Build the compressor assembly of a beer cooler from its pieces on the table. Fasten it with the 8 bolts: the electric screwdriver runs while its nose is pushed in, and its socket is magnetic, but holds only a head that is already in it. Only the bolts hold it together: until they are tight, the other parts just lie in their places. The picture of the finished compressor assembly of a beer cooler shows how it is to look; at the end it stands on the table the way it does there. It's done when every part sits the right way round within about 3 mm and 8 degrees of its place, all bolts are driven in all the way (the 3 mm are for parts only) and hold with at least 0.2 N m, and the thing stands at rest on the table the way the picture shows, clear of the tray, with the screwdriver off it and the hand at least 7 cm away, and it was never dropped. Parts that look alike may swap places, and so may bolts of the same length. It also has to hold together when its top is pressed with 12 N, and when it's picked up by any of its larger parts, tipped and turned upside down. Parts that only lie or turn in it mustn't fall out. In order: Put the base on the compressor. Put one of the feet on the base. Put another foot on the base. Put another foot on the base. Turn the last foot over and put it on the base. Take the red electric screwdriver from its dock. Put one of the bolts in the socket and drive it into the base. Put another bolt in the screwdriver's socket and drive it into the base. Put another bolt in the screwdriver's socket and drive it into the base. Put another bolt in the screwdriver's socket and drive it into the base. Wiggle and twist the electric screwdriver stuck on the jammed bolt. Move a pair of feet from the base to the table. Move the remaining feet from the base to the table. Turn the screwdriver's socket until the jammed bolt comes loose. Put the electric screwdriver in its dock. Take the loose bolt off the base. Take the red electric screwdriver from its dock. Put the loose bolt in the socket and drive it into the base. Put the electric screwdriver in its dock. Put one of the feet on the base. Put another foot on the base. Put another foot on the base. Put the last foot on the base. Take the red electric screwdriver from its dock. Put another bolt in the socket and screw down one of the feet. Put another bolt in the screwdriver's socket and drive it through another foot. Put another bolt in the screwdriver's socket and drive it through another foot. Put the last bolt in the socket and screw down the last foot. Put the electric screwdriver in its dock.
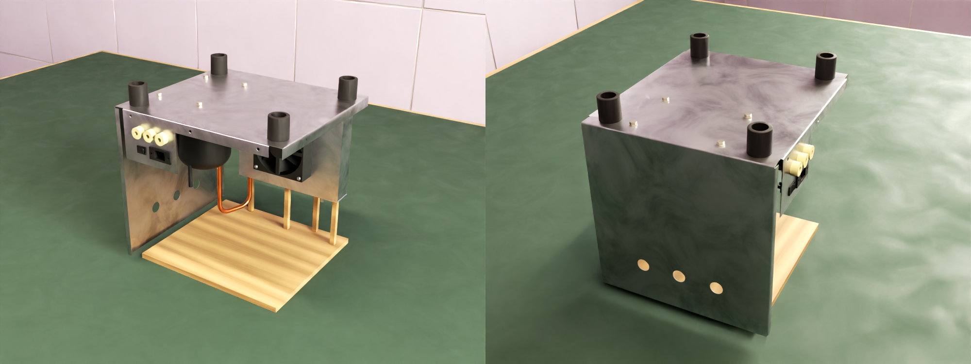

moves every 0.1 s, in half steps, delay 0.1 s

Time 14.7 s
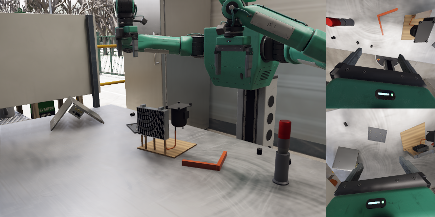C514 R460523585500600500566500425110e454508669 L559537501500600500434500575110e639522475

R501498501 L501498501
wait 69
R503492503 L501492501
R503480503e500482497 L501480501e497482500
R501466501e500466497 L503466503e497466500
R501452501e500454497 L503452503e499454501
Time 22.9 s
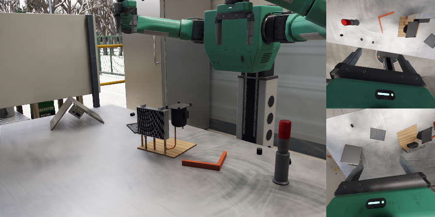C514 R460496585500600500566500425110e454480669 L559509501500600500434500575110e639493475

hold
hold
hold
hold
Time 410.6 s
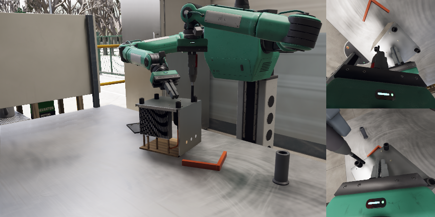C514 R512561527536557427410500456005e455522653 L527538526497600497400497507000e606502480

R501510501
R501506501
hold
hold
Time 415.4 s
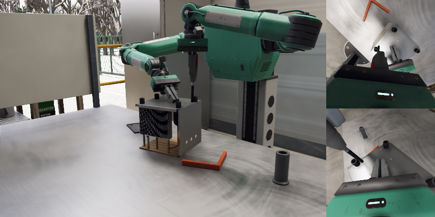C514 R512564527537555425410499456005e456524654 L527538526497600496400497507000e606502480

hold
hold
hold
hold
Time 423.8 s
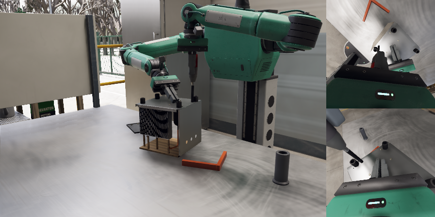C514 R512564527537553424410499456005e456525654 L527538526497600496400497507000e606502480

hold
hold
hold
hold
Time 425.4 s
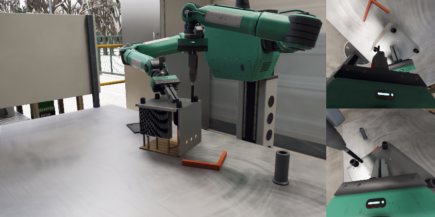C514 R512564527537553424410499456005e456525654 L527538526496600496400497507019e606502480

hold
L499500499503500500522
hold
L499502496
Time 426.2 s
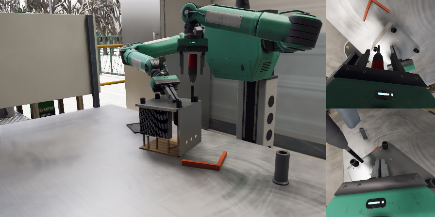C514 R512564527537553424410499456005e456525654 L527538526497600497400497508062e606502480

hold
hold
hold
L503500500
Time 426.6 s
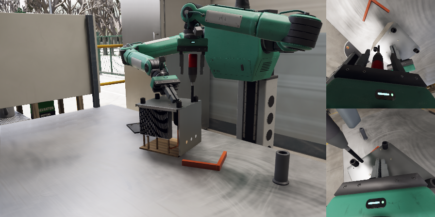C514 R512564527537553424410499456005e456525654 L527538526497600497400497507062e606502480

L503502506497500500500
L504504510
L504506513496500501500
L506506516496500501500e494488503
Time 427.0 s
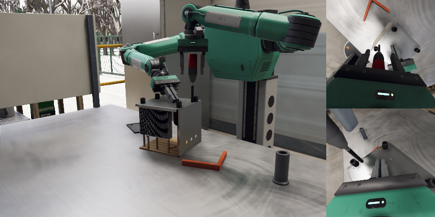C514 R512564527537553424410499456005e456525654 L528539528496600495400497507062e605502480

L506506519494500500500e493480504
L505506517e493480504
L504506513497500500500
L502502509497500500500
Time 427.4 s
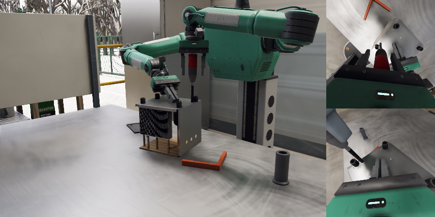C514 R512564527537553424410499456005e456524654 L529540532496600491400497508062e604498481

L503504506
hold
hold
hold
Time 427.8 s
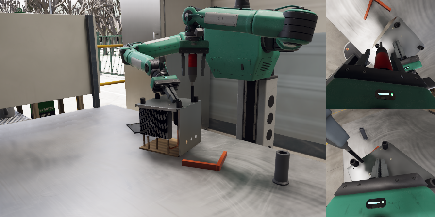C514 R512564527537553424410499456005e456524654 L529540533497600491400497508062e603498481

hold
hold
hold
hold
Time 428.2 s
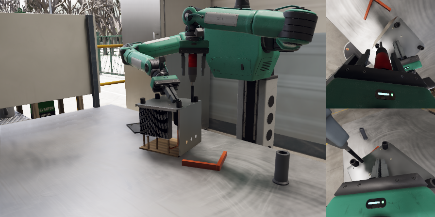C514 R512564527537553424410499456005e456524654 L529540533497600491400497508062e603498481

hold
hold
hold
hold
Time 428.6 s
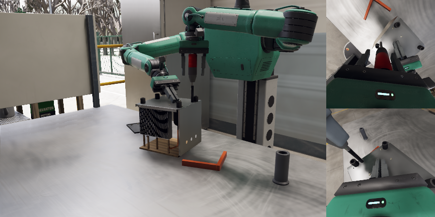C514 R512564527537553424410499456005e456524654 L529540533497600491400497508062e603498481

hold
L499500499
L497500494501500499500
L498500491504500499500
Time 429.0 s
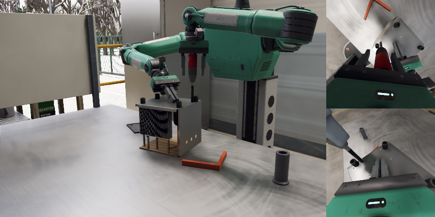C514 R512564527537553424410499456005e456524654 L529540533497600491400498508062e603498481

L498500491506498497500
L496500493
hold
hold
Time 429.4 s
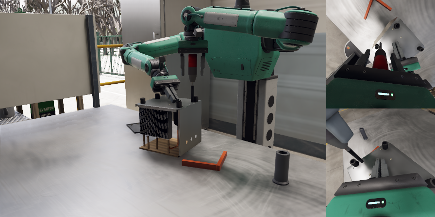C514 R512564527537553424410499456005e456524654 L528540531498600494400499507062e603499481

L501500499500502500460
L501500499500502500460
L501500499500500500460
L499500499500498500490
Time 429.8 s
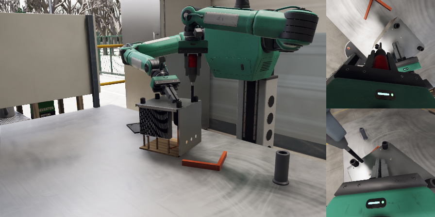C514 R512564527537553424410499456005e456524654 L528540531498600493400499507033e604499481

L500500500500500500490
L500502500503500500490
L500502500503500500490
L500502500503500500490
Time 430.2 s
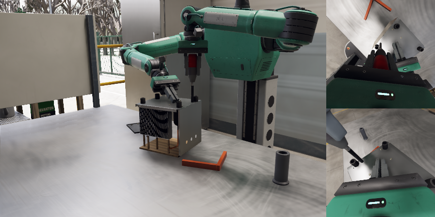C514 R512564527537553424410499456005e456524654 L528540531498600493400499507034e603499481

hold
hold
hold
hold
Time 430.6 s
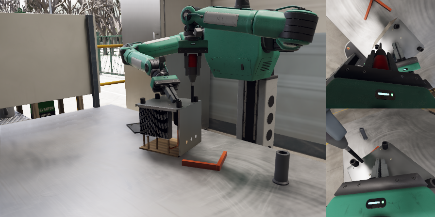C514 R512564527537553424410499456005e456524654 L528540531498600493400499507034e603499481

hold
hold
L500500500
hold
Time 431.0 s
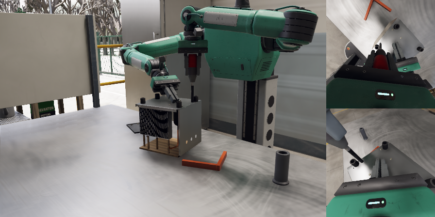C514 R512564527537553424410499456005e456524654 L528540531498600492400499507034e603498481

hold
hold
L499504501
L500502503
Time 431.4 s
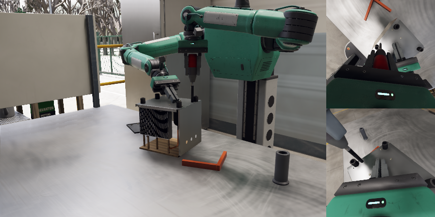C514 R512564527537553424410499456005e456524654 L528539531498600492400499507034e603498481

hold
hold
L500502500
L500502500506500500490
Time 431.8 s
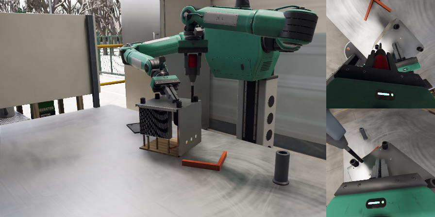C514 R512564527537553424410499456005e456524654 L528539531498600492400499507034e603498481

L500502500506500500490
L500502503503500500490
hold
hold
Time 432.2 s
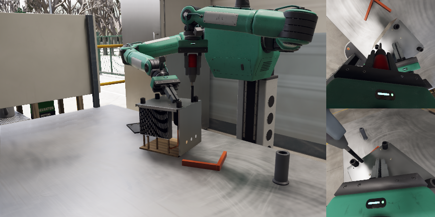C514 R512564527537553424410499456005e456524654 L528539531498600492400499507034e603498481

hold
hold
hold
hold
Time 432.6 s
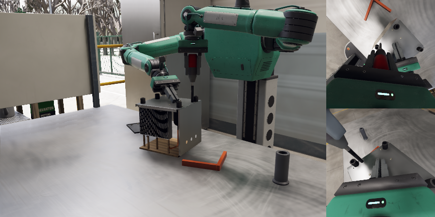C514 R512564527537553424410499456005e456524654 L528539531498600492400499507034e603498481

L499504501
L500504500
L500502500
hold
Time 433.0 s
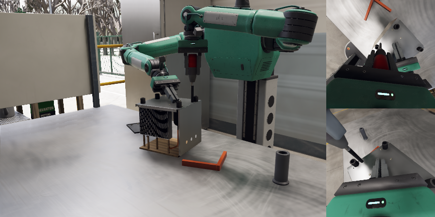C514 R512564527537553424410499456005e456524654 L528539531498600493400499507034e603498481

hold
hold
hold
hold
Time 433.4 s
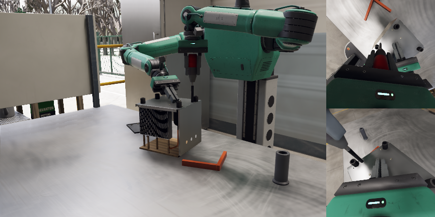C514 R512564527537553424410499456005e456524654 L528539531498600492400499507034e603498481

hold
hold
hold
hold
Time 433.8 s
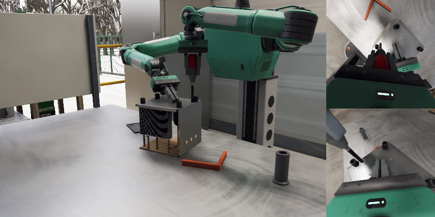C514 R512564527537553424410499456005e456524654 L528539531498600493400499507034e603498481

hold
hold
hold
hold
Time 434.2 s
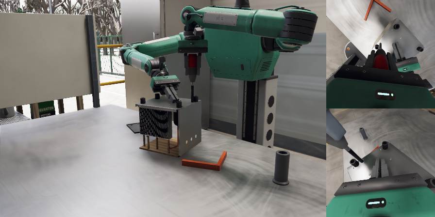C514 R512564527537553424410499456005e456524654 L528539531498600492400499507033e603498481

hold
hold
hold
hold
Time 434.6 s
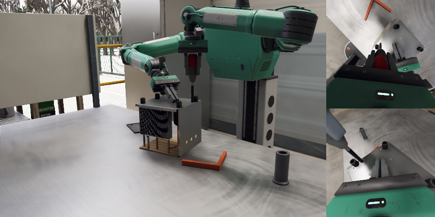C514 R512564527537553424410499456005e456524654 L528539531498600492400499507033e603498481

hold
hold
hold
hold
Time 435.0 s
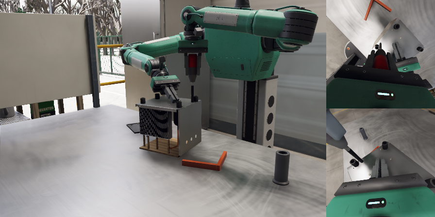C514 R512564527537553424410499456005e456524654 L528539531498600492400499507034e603498481

hold
hold
hold
hold
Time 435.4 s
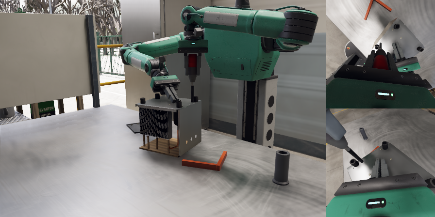C514 R512564527537553424410499456005e456524654 L528539531498600492400499507034e603498481

L500498500
L500496500
L500494500
hold
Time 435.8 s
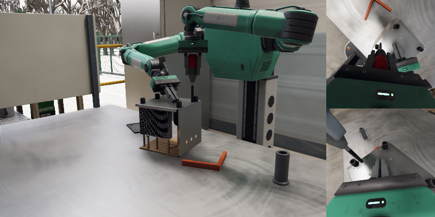C514 R512564527537553424410499456005e456524654 L528539531498600493400499507033e603498481

hold
L500496503
hold
hold
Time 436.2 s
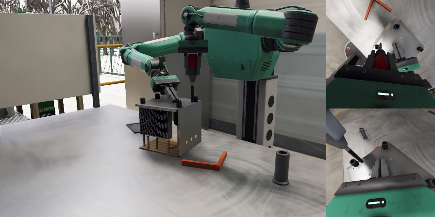C514 R512564527537553424410499456005e456524654 L528539531498600492400499507034e603498481

L500494500
L500490500
hold
L500488503
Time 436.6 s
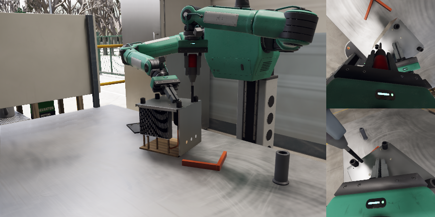C514 R512564527537553424410499456005e456524654 L528539531499600493400499507034e603498481

hold
hold
hold
hold
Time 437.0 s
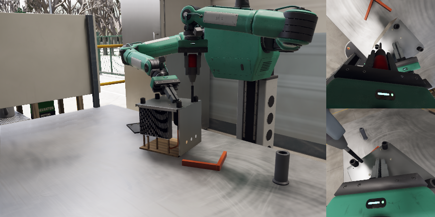C514 R512564527537553424410499456005e456524654 L528539531499600493400499507033e603498481

L500486503
L500484503
L500484503
hold
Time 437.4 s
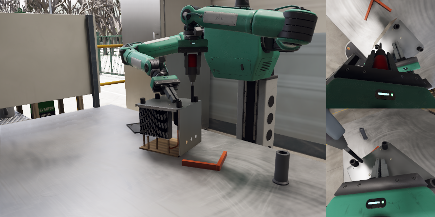C514 R512564527537553424410499456005e456524654 L528539531499600492400499507034e603498481

hold
L500484503
hold
hold
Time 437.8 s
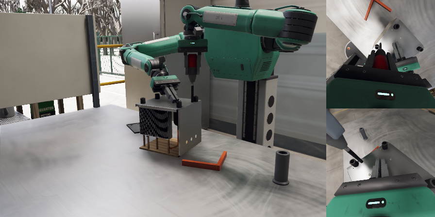C514 R512564527537553424410499456005e456524654 L528539531499600493400499507033e603498481

L500480503
L500478503
hold
hold
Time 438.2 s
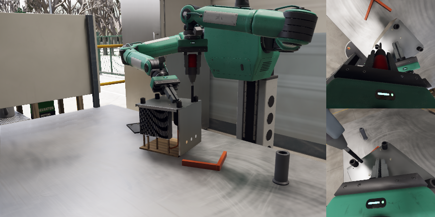C514 R511564527537553424410499456005e456524654 L528539531499600493400499507033e603498481

hold
hold
L500480503
hold
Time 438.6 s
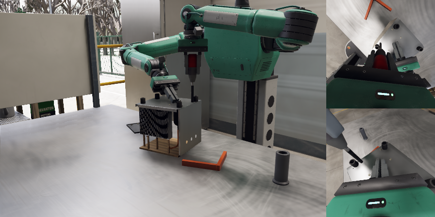C514 R511564527537553424410499456005e456524654 L528538531499600493400499507034e603498481

hold
hold
hold
hold
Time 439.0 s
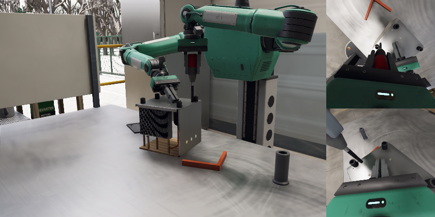C514 R511564527537553424410499456005e456524654 L528538531499600493400500507034e603498481

hold
R504542504
hold
hold
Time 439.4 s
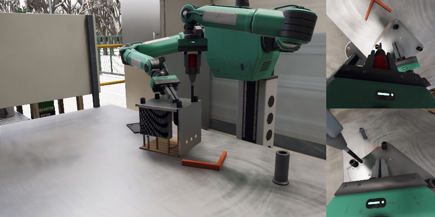C514 R511564527537553424410499456005e456524654 L528538531499600492400499507034e603498481

hold
hold
hold
hold
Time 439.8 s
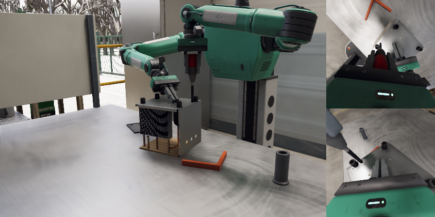C514 R511564527537553424410499456005e456524654 L528538531499600492400499507033e603497481

hold
hold
hold
hold
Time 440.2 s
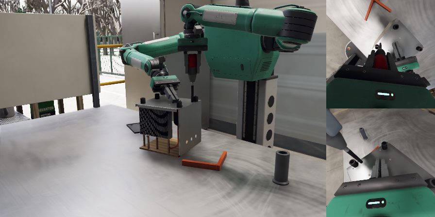C514 R511564527537553424410499456005e456524654 L528538531499600492400499507033e603497482

hold
L500490503
L500488503
L500488503
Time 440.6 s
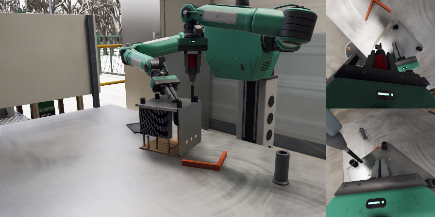C514 R511564527537553424410499456005e456524654 L528537531499600492400499507034e603497482

hold
hold
hold
hold
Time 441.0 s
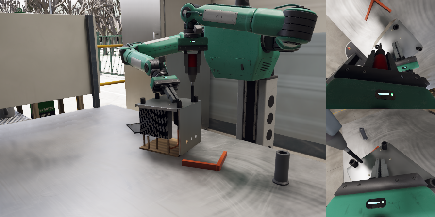C514 R511564527537553424410499456005e456524654 L528537531499600492400499507034e603497481

hold
hold
hold
hold
